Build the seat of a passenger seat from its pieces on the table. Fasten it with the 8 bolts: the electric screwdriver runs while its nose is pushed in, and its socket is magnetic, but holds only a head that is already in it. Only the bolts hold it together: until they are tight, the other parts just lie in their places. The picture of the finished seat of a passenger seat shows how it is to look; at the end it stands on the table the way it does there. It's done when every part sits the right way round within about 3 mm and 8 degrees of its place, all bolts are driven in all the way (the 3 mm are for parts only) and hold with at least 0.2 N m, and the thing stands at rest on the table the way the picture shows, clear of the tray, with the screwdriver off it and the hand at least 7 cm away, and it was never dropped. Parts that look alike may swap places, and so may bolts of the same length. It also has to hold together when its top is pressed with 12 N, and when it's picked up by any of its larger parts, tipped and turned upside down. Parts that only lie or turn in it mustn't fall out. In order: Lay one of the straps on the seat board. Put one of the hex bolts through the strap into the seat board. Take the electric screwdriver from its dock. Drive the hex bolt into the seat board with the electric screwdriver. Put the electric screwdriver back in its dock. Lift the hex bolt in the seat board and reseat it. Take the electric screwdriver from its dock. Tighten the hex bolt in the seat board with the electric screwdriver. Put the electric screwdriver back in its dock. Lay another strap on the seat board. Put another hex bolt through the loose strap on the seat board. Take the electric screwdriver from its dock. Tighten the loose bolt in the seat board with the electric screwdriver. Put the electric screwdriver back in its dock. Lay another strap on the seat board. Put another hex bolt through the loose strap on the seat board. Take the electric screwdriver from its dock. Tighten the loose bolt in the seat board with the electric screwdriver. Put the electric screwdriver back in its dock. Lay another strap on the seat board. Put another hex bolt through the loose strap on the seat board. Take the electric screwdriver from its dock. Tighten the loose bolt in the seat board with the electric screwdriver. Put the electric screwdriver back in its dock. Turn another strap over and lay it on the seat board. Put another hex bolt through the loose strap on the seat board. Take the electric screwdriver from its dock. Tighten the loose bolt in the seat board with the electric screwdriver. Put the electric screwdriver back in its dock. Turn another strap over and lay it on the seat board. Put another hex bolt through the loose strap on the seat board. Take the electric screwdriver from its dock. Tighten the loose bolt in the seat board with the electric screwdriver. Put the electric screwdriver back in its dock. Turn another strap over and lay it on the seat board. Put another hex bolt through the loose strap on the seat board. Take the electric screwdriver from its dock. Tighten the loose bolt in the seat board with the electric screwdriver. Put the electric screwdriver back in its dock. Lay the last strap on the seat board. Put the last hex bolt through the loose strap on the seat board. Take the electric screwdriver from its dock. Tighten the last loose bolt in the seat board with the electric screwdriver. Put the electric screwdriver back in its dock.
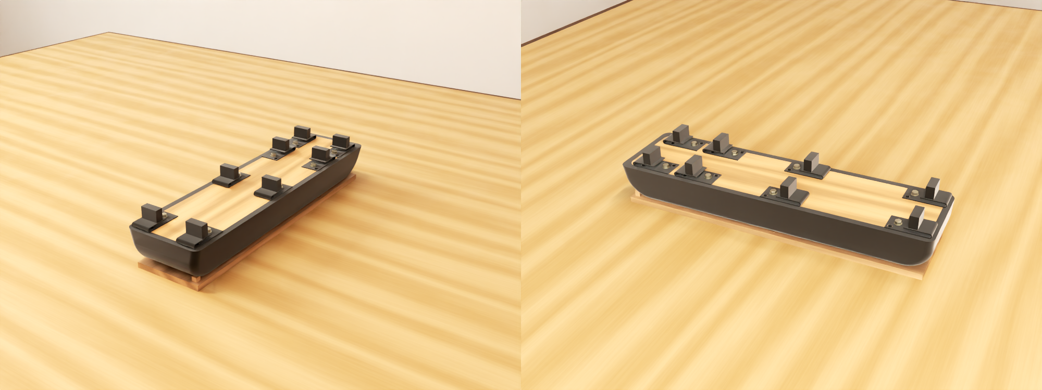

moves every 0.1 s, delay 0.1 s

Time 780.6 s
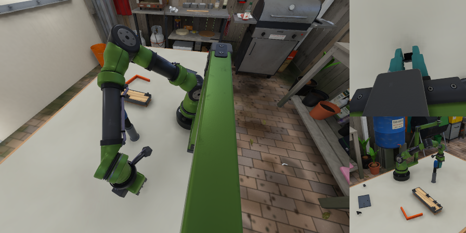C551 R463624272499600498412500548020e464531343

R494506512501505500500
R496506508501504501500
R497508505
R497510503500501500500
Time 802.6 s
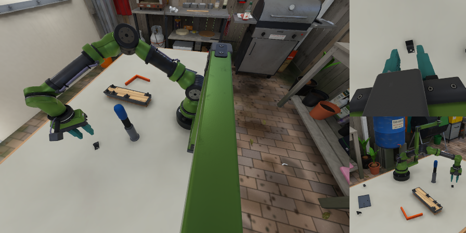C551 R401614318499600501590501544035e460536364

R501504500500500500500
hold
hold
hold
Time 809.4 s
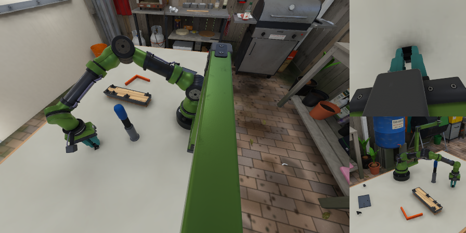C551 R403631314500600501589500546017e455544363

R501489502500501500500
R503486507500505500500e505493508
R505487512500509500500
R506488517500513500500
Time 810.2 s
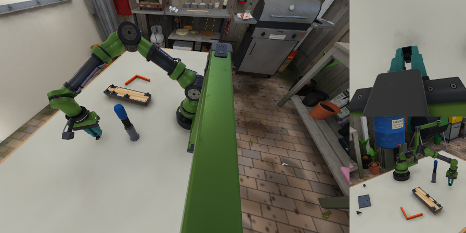C551 R407622325499600501598501519017e462535372

R515489541500532499500
R516490542500533499500
R515491541500533499500
R514491541500533500500e525485514
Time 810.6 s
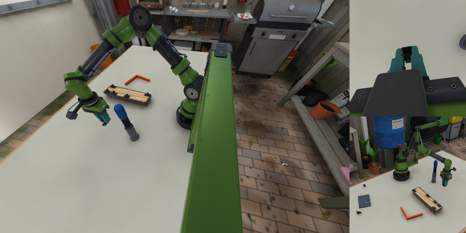C551 R414617342500600500596500472017e473526380

R514492540501533500500
R514494538501533499500
R514495539500533499500
R513495542500533500500e522490508
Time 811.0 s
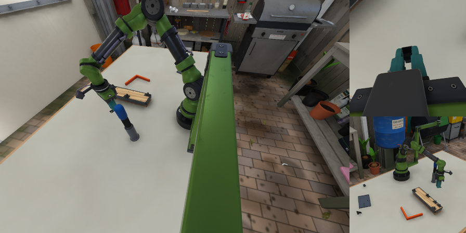C551 R421614361501600500566500425017e486518385

R513496542501532500500
R514497541501532499500
R514498541500532499500
R513499541500532500500e515496505
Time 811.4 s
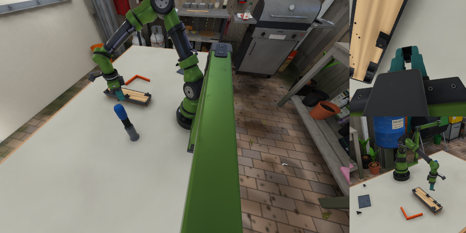C551 R427612380501600500522500402017e494515387

R513500538501530500500
R513500532501526500500e508494494
R511501525501520500500e503494490
R507501519501515500500e500496491
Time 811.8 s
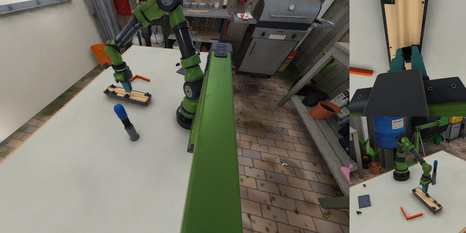C551 R433612395501600500480500402017e498513386

R504503513500510499500
R502505506500505500500e496500497
R501505502
hold
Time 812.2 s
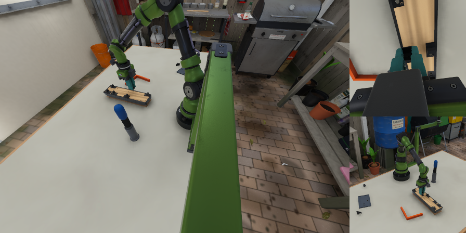C551 R435614399501600500467500406017e497513385

R500501500
hold
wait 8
R498500501
R496502503e495502499
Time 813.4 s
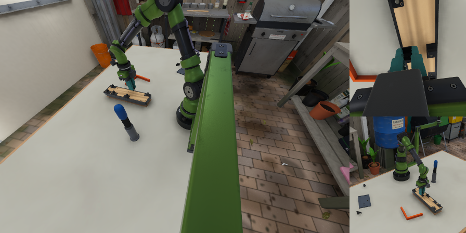C551 R435614399501600500467501405017e497513385

R494505504
R492509503
R495510502e490505500
R498509501
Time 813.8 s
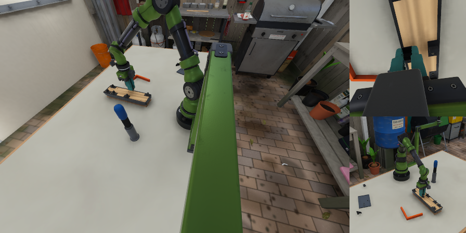C551 R433616401501600500467501405017e494515386

R500507500
R500505500e495501497
R499504500
R499503500e496500496
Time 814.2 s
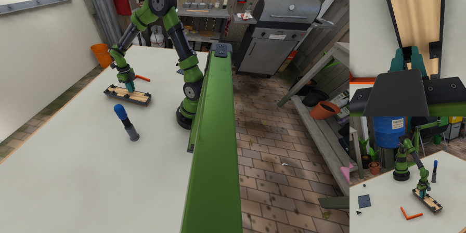C551 R432620401501600500467501405017e491515385

hold
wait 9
R500501500500500500515
R500501500500500500510
hold
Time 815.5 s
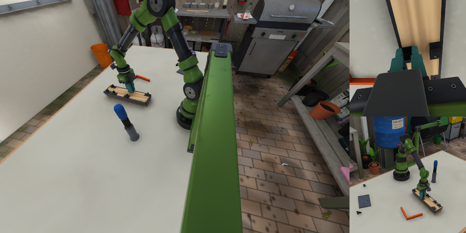C551 R432620401501600500467501405017e490515384

hold
hold
hold
R500499500
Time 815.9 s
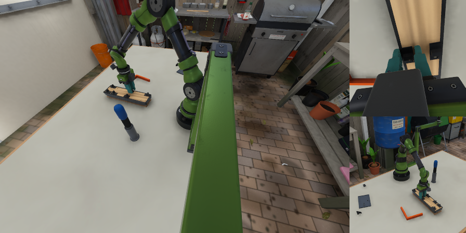C551 R432621401501600500467501405027e490515384

R501496501
R501493502e501497494
R504491505
R509489508
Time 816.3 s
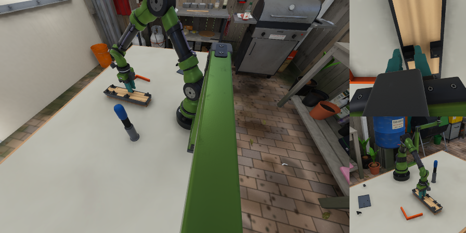C551 R432619402501600500467501405027e490515383

R514489512500499500500
R517491514
R521492518500499500500
R526491523500498500494
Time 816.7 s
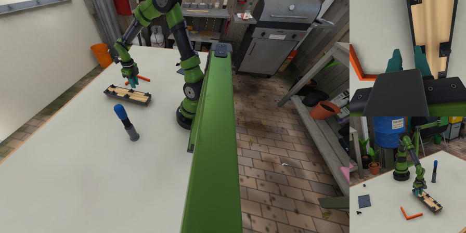C551 R440614408501600500469501405027e497511381

R532491527500498500500
R537492530500498500500
R540492533500497500500
R541492533500497500500
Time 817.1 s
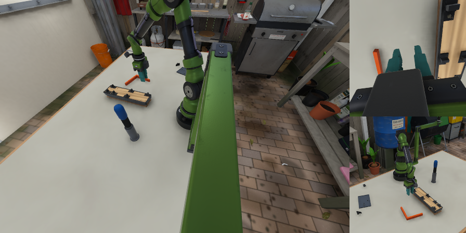C551 R456610421500600500473500404021e505508381

R539492533500497499497
R537494532500497499500
R538497532500497500500
R541500532500498500500e504501505
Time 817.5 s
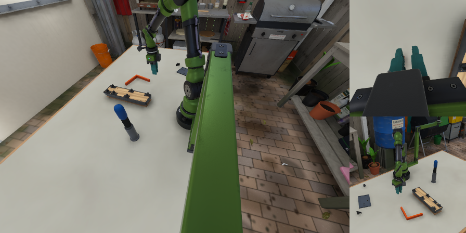C551 R471607433501600500476500403018e510508382

R542502533500498500500e498503506
R541502533500497500500
R540504533500497500500e498507514
R540507533500497500500e495509517
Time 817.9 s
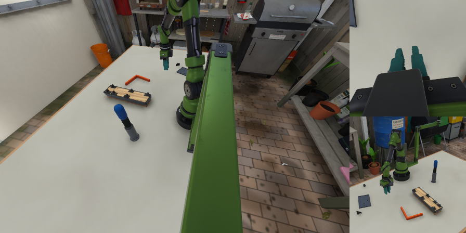C551 R489608448500600500480500402018e511509385

R539509533501497500500e495511520
R540510533501497500500e495514522
R538511533500497500500e493517526
R536512534500497500500e492521528
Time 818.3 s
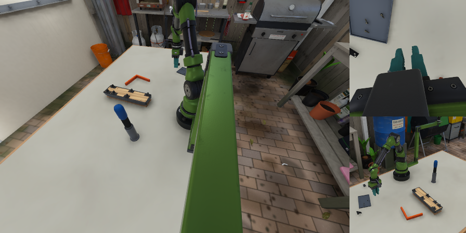C551 R507612462500600500484500401018e509514394

R535513533501497500500e493524529
R534514530e494525527
R529513524500498500500e497523523
R522511518e499519518
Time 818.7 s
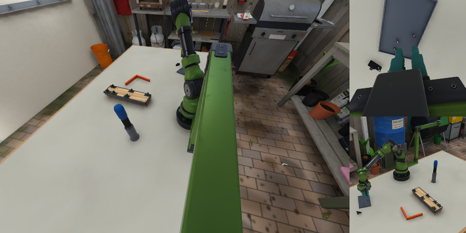C551 R523619476500600499488499401018e506526409

R513509511501499500500
R506507505e496508505
R501505502
hold
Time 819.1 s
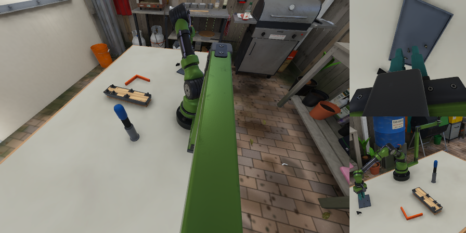C551 R527622479500600500489500401018e506530412

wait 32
R500500500500500500494
R500500500499502500500
R499500500499505500500
R498501500499510501500
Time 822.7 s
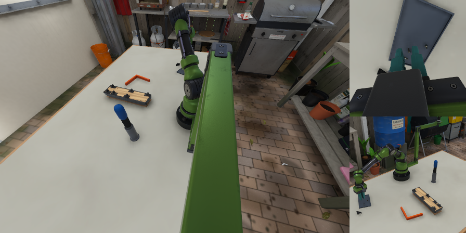C551 R526622479500600500488499401012e505531413

R497501500498516502500
R497502501496523503500
R495502502494528503500
R494502502493531503503
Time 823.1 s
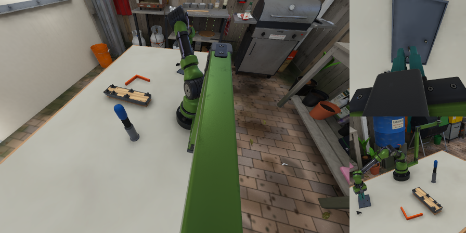C551 R525622480497600496465496406012e504533414

R494502501493532503500
R495502501493532502500
R494502501492532502500
R494503501491533501503
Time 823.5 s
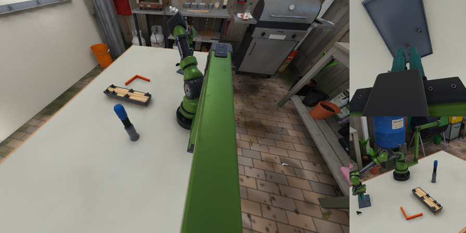C551 R523623480489599489426485434012e504539418

R494503501490533500496
R495502501489532499500
R496502501489531499500
R495503501488531499506
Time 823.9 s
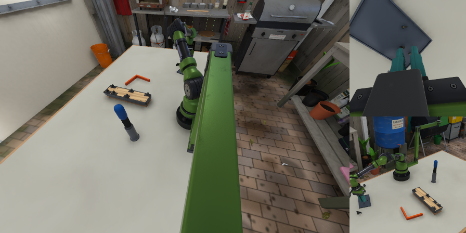C551 R520624481482597482405478480015e504546422

R494503502488531498500
R494504502487531497500
R495504502487531497500e501522508
R495505501487529496500e499526508
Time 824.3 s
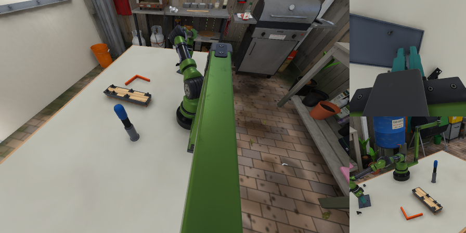C551 R518626481474593475406482529011e506553426

R494505501487526496500
R495505501489521497500e502521506
R497506500492516498500
R498507500495510498500e499514502
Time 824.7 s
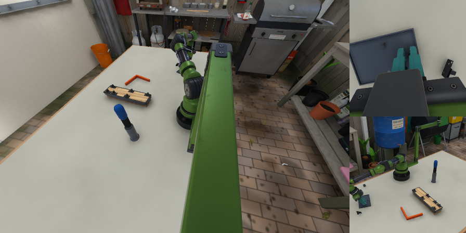C551 R516628482468590469425496566011e506563429

R499507500
R500506500499501500500
hold
hold
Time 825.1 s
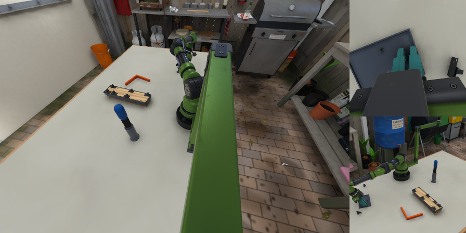C551 R515630482466588467431500573011e506567430

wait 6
R500500500500500500497
hold
hold
hold
hold
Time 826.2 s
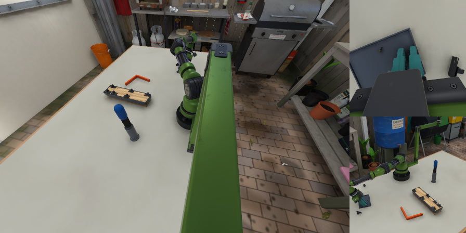C551 R515630482466588468431500572011e506567430

R500501500500500500497
hold
hold
R500501500500500500504
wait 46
R500499500
R500495500
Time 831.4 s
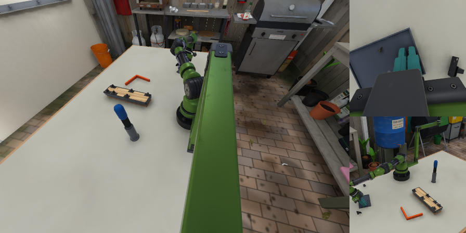C551 R515630482466588468431500572006e506567430

R499491498501499500500
R495489493501497500500
R491489488501494499500
R488490484502492499500
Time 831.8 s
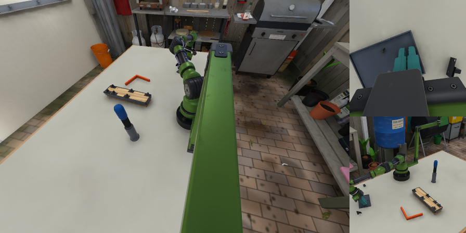C551 R515627481467589468430499571006e504564428

R485492479503491499500
R480493473503488498500
R476493468503485498500
R473492462503482498500
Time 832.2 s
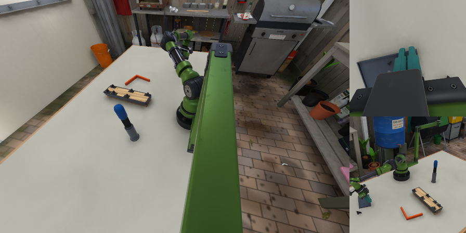C551 R508623472473591468420498560006e491556421

R472490458503480498500
R471489457502479498500
R469490457501479498500
R469492457501479498500
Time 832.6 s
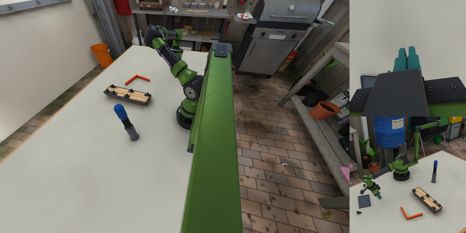C551 R495619454485593466407498535006e475546405

R469495457500480498500
R468495457499480498500e480490453
R468495457499479498500
R468495457499479498500
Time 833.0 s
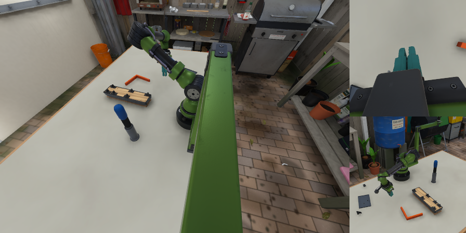C551 R480616433500594465400501502006e462538379

R469496457498479498500
R470497457497480499500
R470499458496480499500
R472499461495482499500
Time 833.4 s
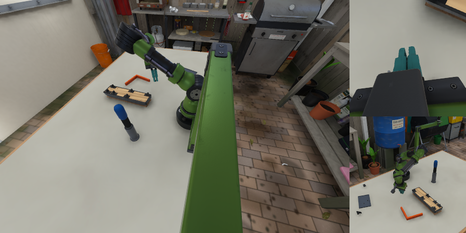C551 R466615415513592464404502471006e461535361

R475499465496484499500
R480500472497487499500
R485501480497490499500
R489502486497493500500
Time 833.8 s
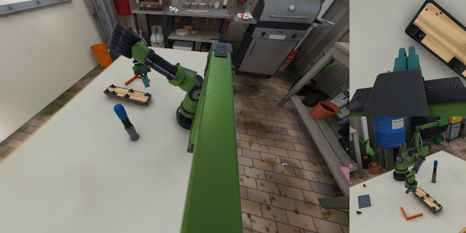C551 R457615402523590464413502451006e461534353

R491503489498495500500
R492503490499495500500
R493504491499495500500
R493506492498496500500
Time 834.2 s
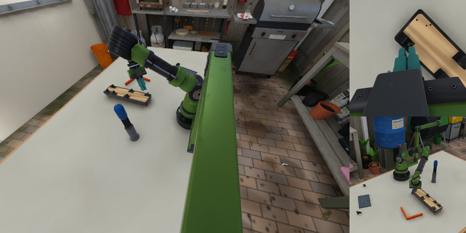C551 R453616397526589463418501443006e461534350

R494507493
R497508496500499500500
R499508499500499500514
R499505500500500500505
